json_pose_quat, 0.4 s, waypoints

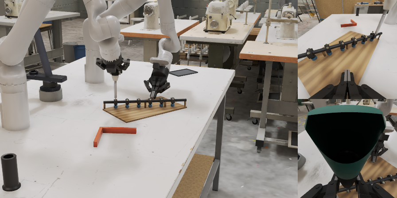R 323 -28 930, -20 73 -65, 97 26 0, 30. L 436 137 789, 1 -82 -58, -100 -1 -1, 0. Camera 946 -1486 1326, -30 90 -31, 95 32 1
{"right": {"position": [0.323, -0.028, 0.930], "rotation": [0.333, -0.553, -0.721, -0.254], "gripper": 0.030}, "left": {"position": [0.436, 0.137, 0.789], "rotation": [0.322, 0.630, -0.625, 0.330], "gripper": 0.000}}

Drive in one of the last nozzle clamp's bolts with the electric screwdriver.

{"right": {"position": [0.323, -0.029, 0.926], "rotation": [0.333, -0.553, -0.720, -0.256], "gripper": 0.000}, "left": {"position": [0.434, 0.138, 0.778], "rotation": [0.318, 0.635, -0.626, 0.322]}}
